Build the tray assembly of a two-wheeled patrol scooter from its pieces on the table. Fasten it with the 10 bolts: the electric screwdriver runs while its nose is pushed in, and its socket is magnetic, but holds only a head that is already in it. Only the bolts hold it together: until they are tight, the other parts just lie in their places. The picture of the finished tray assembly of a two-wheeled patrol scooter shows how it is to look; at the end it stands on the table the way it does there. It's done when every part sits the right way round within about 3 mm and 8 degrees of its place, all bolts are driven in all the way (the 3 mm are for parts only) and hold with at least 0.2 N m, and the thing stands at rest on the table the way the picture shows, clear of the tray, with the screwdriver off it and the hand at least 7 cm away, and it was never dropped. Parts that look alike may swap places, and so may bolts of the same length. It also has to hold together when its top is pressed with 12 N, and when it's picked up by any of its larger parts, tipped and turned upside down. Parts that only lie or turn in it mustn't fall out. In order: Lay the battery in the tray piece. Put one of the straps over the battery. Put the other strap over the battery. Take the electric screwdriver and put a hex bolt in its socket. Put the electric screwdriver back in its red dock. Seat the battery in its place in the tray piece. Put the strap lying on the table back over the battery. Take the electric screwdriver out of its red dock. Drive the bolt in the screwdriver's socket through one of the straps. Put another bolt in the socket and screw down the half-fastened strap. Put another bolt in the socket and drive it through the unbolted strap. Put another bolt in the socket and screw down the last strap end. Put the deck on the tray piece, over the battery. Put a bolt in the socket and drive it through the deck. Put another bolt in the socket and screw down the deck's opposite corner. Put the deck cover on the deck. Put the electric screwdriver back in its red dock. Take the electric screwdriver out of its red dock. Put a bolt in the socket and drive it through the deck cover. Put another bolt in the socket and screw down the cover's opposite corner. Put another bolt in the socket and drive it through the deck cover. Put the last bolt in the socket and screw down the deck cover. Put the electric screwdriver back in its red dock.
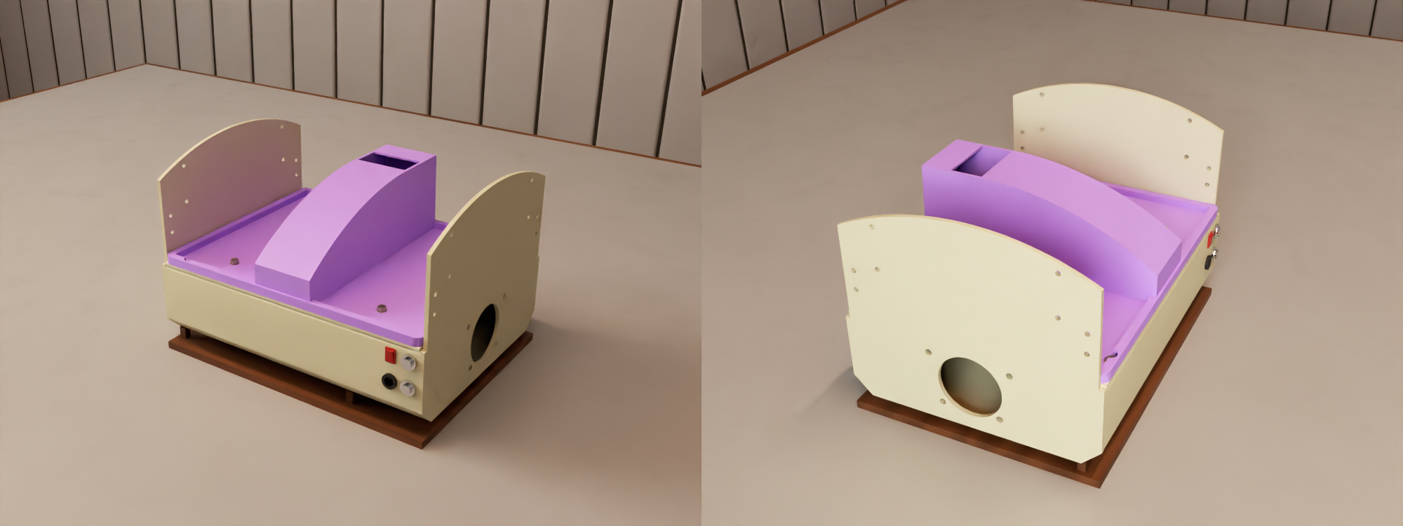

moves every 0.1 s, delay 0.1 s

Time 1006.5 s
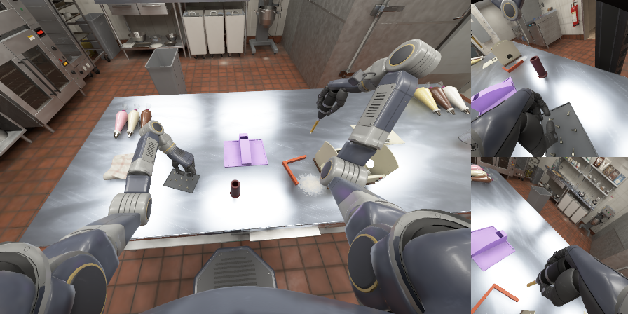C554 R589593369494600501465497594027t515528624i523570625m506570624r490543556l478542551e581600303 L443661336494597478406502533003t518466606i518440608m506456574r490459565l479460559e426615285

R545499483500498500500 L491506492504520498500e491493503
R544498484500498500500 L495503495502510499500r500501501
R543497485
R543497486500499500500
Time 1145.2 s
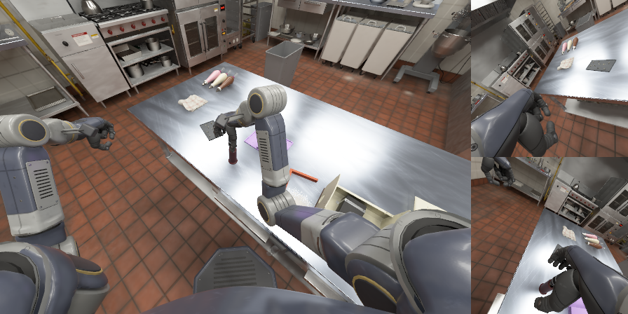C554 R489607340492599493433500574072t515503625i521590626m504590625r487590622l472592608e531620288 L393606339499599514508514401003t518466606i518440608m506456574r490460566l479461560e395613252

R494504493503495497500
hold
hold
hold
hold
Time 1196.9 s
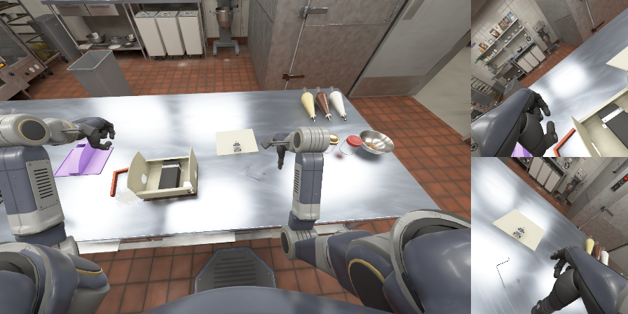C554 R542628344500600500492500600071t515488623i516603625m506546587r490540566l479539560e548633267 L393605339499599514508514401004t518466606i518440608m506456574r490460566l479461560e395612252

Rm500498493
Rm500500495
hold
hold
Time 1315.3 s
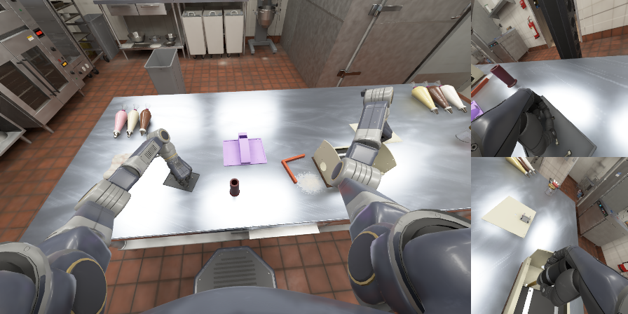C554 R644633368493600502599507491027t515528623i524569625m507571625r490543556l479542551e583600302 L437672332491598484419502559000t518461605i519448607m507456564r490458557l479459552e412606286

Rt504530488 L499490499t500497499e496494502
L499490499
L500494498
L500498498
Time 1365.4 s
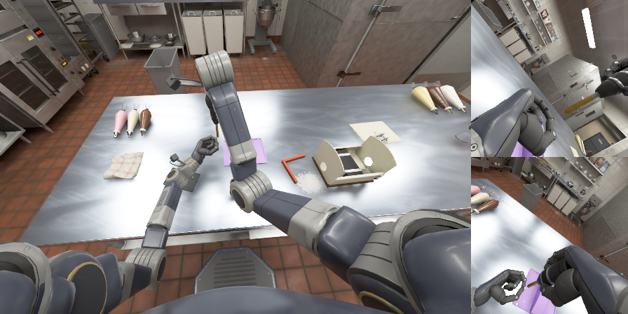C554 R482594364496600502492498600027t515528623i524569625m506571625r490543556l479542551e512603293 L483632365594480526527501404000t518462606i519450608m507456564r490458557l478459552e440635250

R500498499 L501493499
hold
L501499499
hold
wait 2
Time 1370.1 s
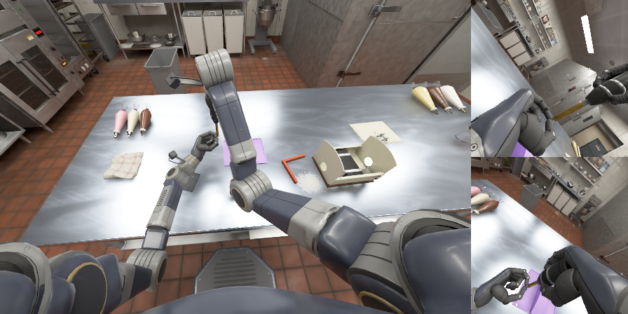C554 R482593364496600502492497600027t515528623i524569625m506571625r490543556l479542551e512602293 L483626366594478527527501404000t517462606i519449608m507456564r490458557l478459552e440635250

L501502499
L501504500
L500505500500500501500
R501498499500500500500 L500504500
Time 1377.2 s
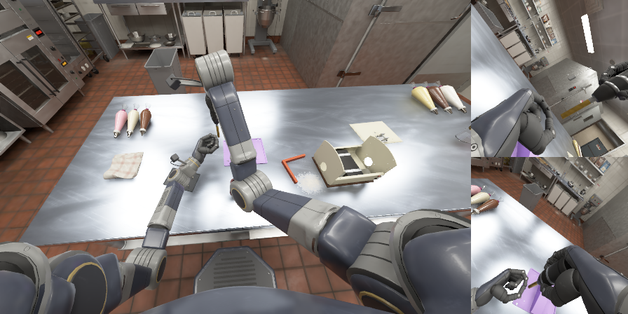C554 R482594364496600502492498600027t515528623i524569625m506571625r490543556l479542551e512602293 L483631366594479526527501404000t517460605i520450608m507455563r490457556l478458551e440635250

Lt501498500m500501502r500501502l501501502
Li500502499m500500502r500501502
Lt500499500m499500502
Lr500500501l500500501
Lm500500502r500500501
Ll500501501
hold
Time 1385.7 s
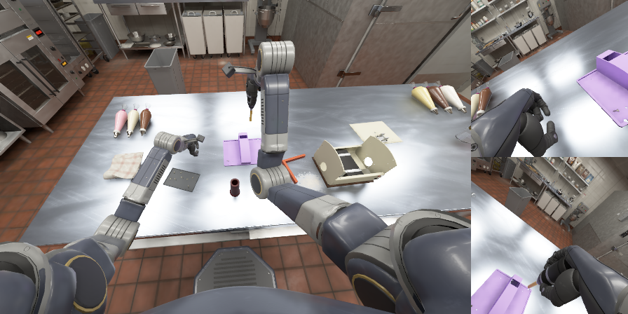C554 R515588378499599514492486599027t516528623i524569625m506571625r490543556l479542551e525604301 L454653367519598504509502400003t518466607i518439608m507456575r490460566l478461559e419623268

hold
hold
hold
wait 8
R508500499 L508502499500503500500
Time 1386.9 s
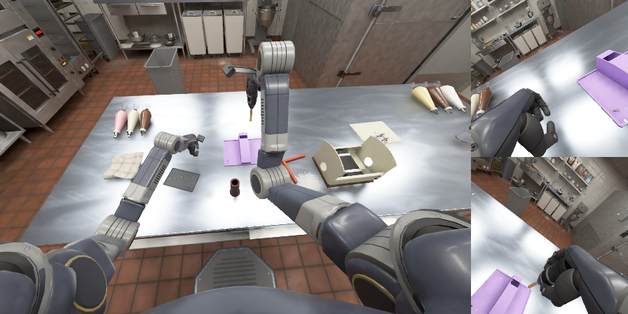C554 R515588378499599514492486599027t515528623i524569625m506571625r490543556l479542551e525604301 L454653367519598504509502400003t518466607i518439608m507456575r490460566l478461559e419623268

R519501500 L519505498500507500500
R531500501 L531508498500510500500
R540499502 L541511498500513501500
R545499503 L546512497500515501500
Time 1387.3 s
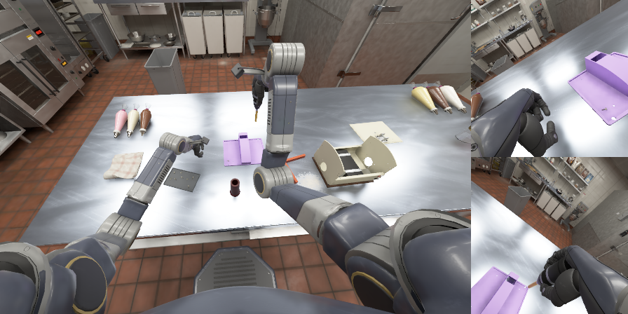C554 R525589378499599514492486599027t515528623i524569625m506571625r490543556l479542551e531605303 L464656367520598501497502400003t518466607i518439608m507456575r490460566l478461559e421622271

R545499504 L545512497500515500500
R538499503 L538511497500513500500e507494515
R529498501 L529508497501510500500
R516497499 L517503498501506499500
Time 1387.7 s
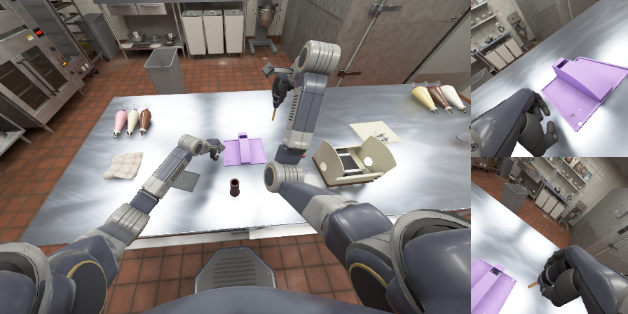C554 R543589380498599514492486599027t515528623i524569625m506571625r490543556l479542551e537604305 L482662366518598497476501403003t518466607i518439608m507456575r490460566l478461559e424620277

hold
R500498498 L500499499
hold
hold
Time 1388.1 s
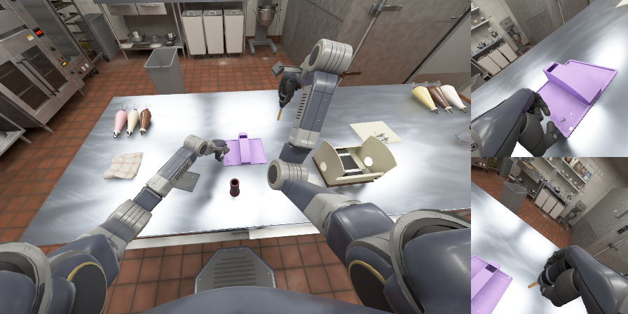C554 R546589380498599514492486599027t515528623i524569625m506571625r490543556l479542551e538604306 L485662366519598496472502404003t518466607i518439608m507456575r490460566l478461559e425620277

Rt503530488
hold
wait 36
L501500499
L503504499499500501500
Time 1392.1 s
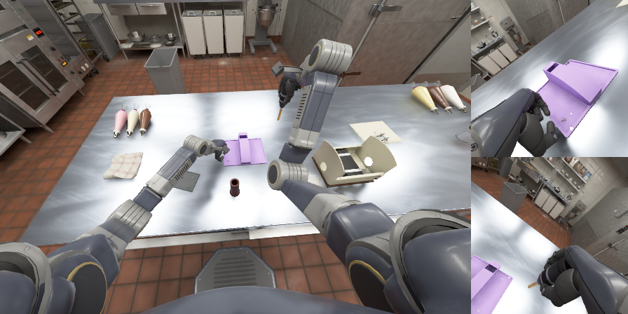C554 R546589380498599514492486599027t515528623i524569625m506571625r490543556l479542551e538604306 L485662366519598496472502404003t518466607i518439608m507456575r490460566l478461559e425620277

L506508498499501501500
L509513498498501501500
L509516498498501501500
L505514498
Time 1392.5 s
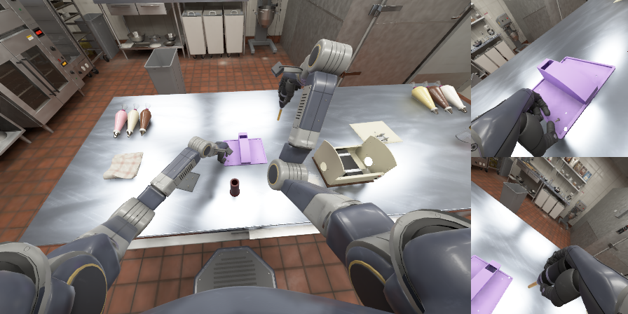C554 R546589380498599514492486599027t515528623i524569625m506571625r490543556l479542551e538604306 L489668366517598493471498404003t518466607i518439608m507456575r490460566l478461559e428620279

L502511498
L500509498500500500500
L500506498
L500505498
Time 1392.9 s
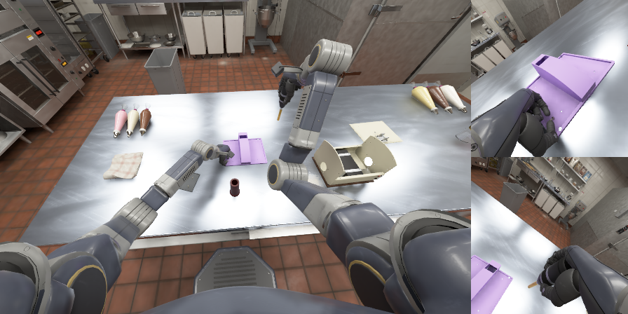C554 R546589381498599514492486599027t515528623i524569625m506571625r490543556l479542551e538604306 L489672366517598493471498404003t518465606i518439608m507456575r490460566l478461559e429621279

hold
Lt499502501
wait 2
Lt498502502
Li500501500
Lt499497501i501505500
hold
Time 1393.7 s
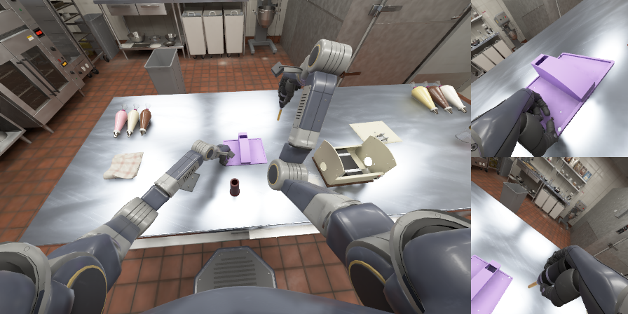C554 R546589381498599514492486599027t515528623i524569625m506571625r490543556l479542551e538604306 L490672366517598493471498404002t518465606i518440608m507456575r490460566l478461559e429620280

Lt499497501i500505500
L498503499t499498501i500505500
Li501505500
Lt499498500
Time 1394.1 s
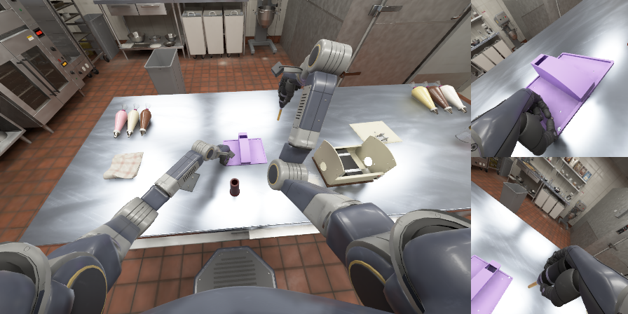C554 R546589381498599514492486599027t515528623i524569625m506571625r490543556l479542551e538604306 L490672366517598493471498404000t519462606i519447608m507456575r490460566l478461559e429620280

Lt499496500
Lt499501500
Lt499498498i500503498m500500498r500500499l501500499
Lt499498498i500504497m500500497r500500497l501500497
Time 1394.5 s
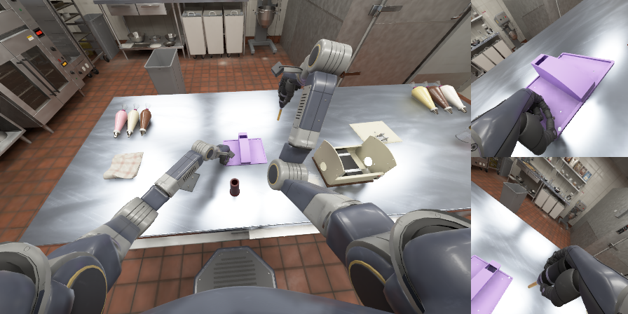C554 R546589381498599514492486599027t515528623i524569625m506571625r490543556l479542551e538604306 L489672366517598493471498404000t519462606i520449608m507456575r490460566l478461559e429620279

Lt499497499m500500497
Lm500500497r500500497l501500497
Lm500500497r500500497l500500498
Li501504498m500500497l500500498
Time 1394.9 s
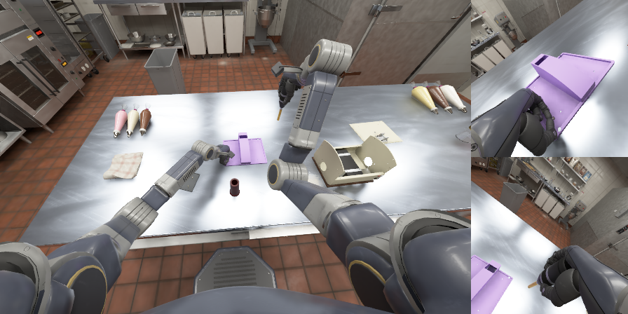C554 R546589381498599514492486599027t515528623i524569625m506571625r490543556l479542551e538604306 L489672366517598493471498404000t519462606i519449607m507456571r490460562l479461556e429620279

Lt499497499m500500497r500500497l500499498
Lm500500497
Lm500500497r500499498l500499498
Lm500500497
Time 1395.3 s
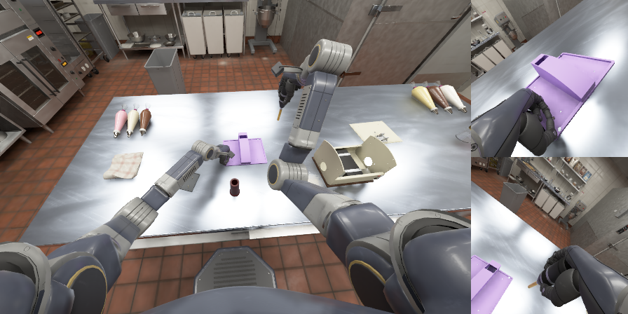C554 R546589381498599514492486599027t515528623i524569625m506571625r490543556l479542551e538604306 L489672366517598493471498404000t519462606i520449607m507456567r491460559l479460554e429620279

Lr499499499l500499499
Lr499499499
hold
L499500498r500499499
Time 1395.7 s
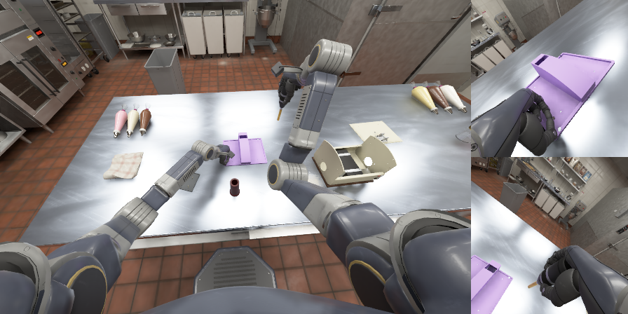C554 R546589381498599514492486599027t515528623i524569625m506571625r490543556l479542551e538604306 L489672366517598493471498404000t519462606i520449607m507456564r490458558l478459552e429620279

L499496498
L499493498
L499490498
L499491498
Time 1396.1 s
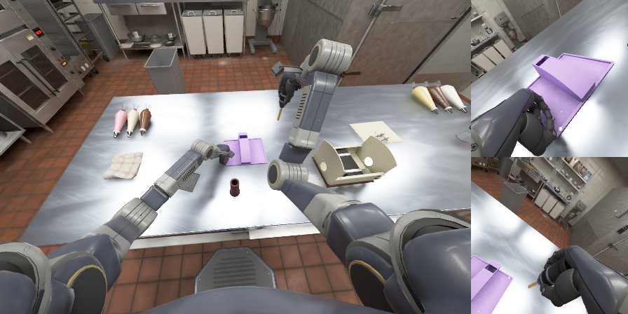C554 R546589380498599514492486599027t515528623i524569625m506571625r490543556l479542551e538604306 L489670365517598493471498404000t518462606i520449608m507456564r490458557l478459552e428620279

L499495499
L500498499
hold
hold
hold
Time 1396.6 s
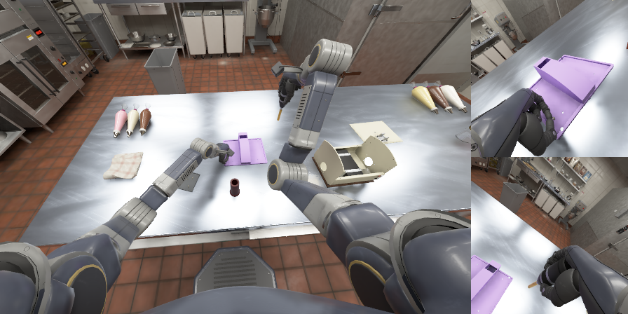C554 R546589380498599514492486599027t515528623i524569625m506571625r490543556l479542551e538604306 L489669365517598493471498404000t518462606i520449608m507456564r490458557l478459552e428620279

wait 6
Lt501497499
hold
hold
hold
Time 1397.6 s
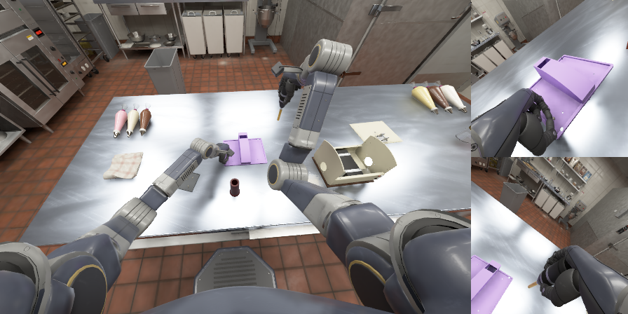C554 R546589380498599514492486599027t515528623i524569625m506571625r490543556l479542551e538604306 L489669365517598493471498404000t518462606i520449608m507456564r490458557l478459552e428620279

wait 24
L498495498
L495489498500499500500
L485489494500497500500e491500494
L473492488500494500500
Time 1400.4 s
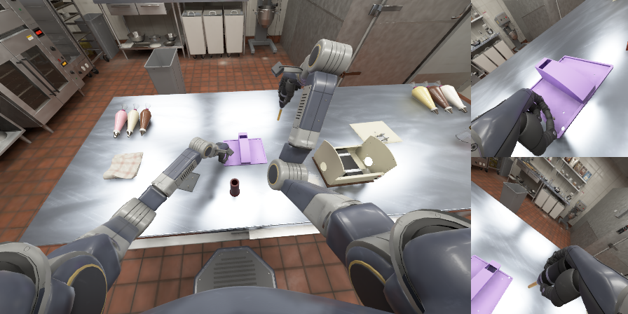C554 R546589380498599514492486599027t515528623i524569625m506571625r490543556l479542551e538604305 L487666365517598493472498404000t518462606i520449608m507456564r490458557l478459552e426621277

L464497482500492500500
L459500477500491500500
L457501477500490500500
L457502480500490500500e498512467
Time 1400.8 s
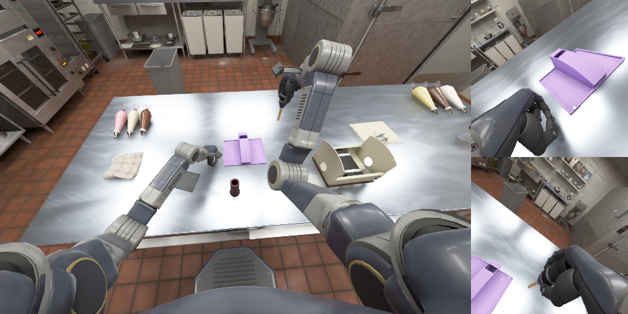C554 R546589380498599514492486599027t515528623i524569625m506571625r490543556l479542551e538604306 L471665357518598496485499401000t518462606i520449608m507456564r490458557l478459552e423628261

L457502481499490500500
L455501479499490500500
L456500477500491500500
L459499477500491501500i500503498
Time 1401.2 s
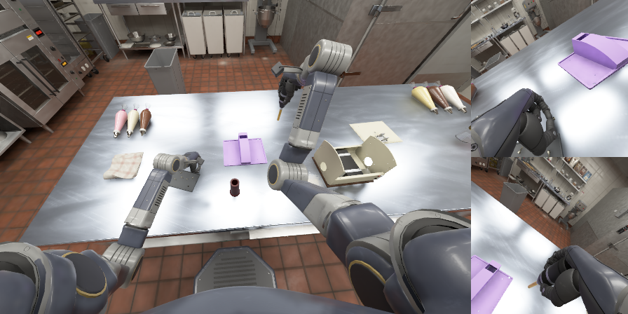C554 R546589381498599514492486599027t515528623i524569625m506571625r490543556l479542551e538604306 L451665348519598499501499400000t518462606i520449608m507456564r490458557l478459552e427633246

L464500479499492501500
L469502482499493500500
L476504487500494500500
L483507491500496501500
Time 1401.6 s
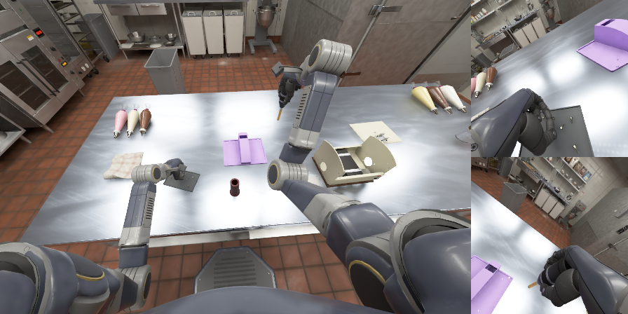C554 R546589381498599514492486599027t515528623i524569625m506571625r490543556l479542551e538604306 L436666340519598501513499401000t518462606i519449608m507456564r490458557l478459552e435635238

L490509495
L496510498
L499508499
L500506499500499500500
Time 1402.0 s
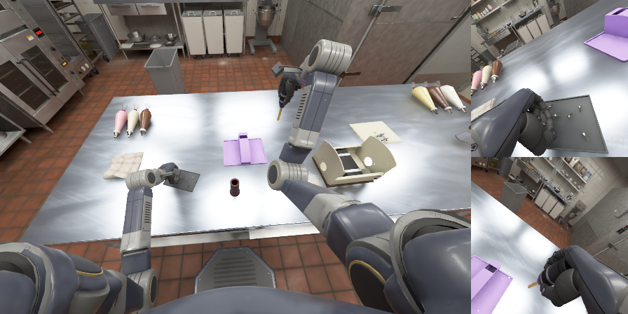C554 R546589381498599514492486599027t515528623i524569625m506571625r490543556l479542551e538604306 L432670339519598501515498401000t518462606i519449608m507456564r490458557l478459552e438636237

hold
hold
L500500499t501497498
hold
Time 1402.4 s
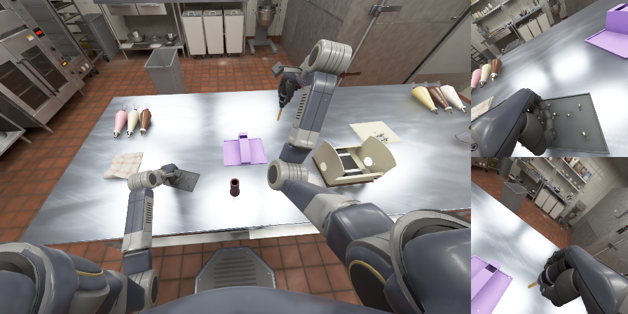C554 R546589381498599514492486599027t515528623i524569625m506571625r490543556l479542551e538604306 L432671339518598501516498401000t519462606i519449608m507456564r490458557l478459552e438636237

hold
hold
hold
Lt500497499
Lt500499500i500501500
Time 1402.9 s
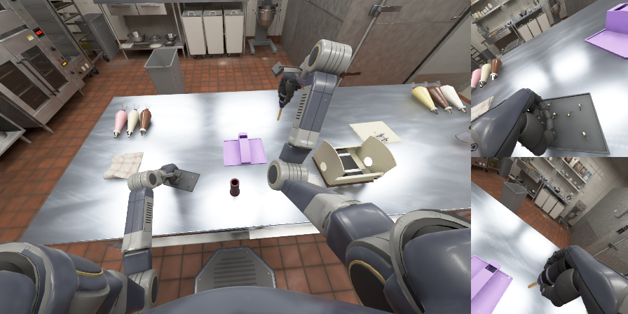C554 R546589381498599514492486599027t515528623i524569625m506571625r490543556l479542551e538604306 L432672339519598501516498401000t519462606i519449608m507456564r490458557l478459552e438636237

Lt500501500i500499500
Lt500502500i500498500
Lt500503500i500497500
Lt499501500i499495500m500500502r500500502l500500502
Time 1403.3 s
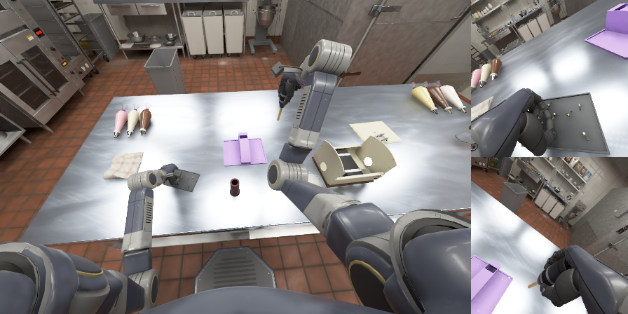C554 R546589381498599514492486599027t515528623i524569625m506571625r490543556l479542551e538604306 L432672339518598501516498401000t519463606i519448608m507456564r490458557l478459552e438636236

Lm500501504
hold
Lt500503500i499496500m500500502r500500502l500501501
Lm500500502r500502503l500500502
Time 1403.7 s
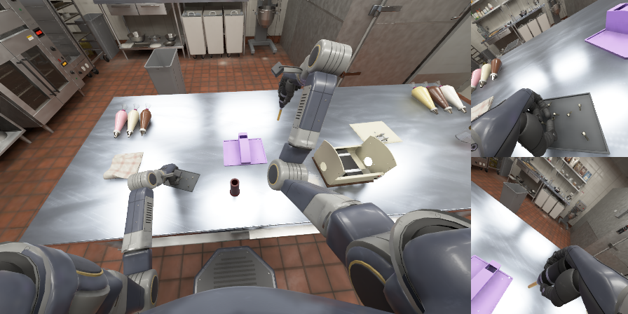C554 R546589381498599514492486599027t515528623i524569625m506571625r490543556l479542551e538604306 L432672339519598501516498401000t518464606i519443608m507457568r490458559l478459554e438636236

Lt500502500m500501503r500501504l500500502
Lm500501503r500502503l500500502
Lm499500502r500500502
Lm499500502r500500502l500500502
